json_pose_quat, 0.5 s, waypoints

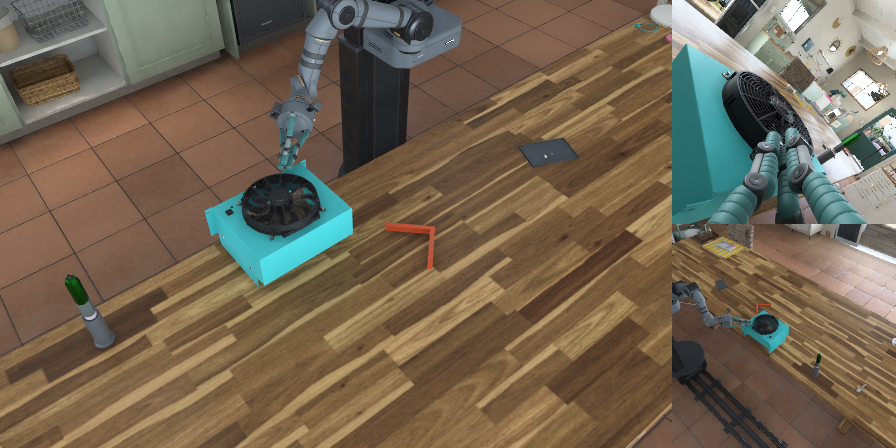R 372 -687 179, 71 -70 -11, 8 -8 99, 8. Base. Camera 1436 -1267 1205, -57 39 -72, 60 80 -4
{"arm": {"position": [0.372, -0.687, 0.179], "rotation": [0.616, 0.687, 0.289, 0.257], "gripper": 0.008}, "base": [0.000, 0.000, 0.000]}

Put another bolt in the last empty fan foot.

{"arm": {"position": [0.374, -0.685, 0.166], "rotation": [0.615, 0.687, 0.289, 0.257], "gripper": 0.006}}
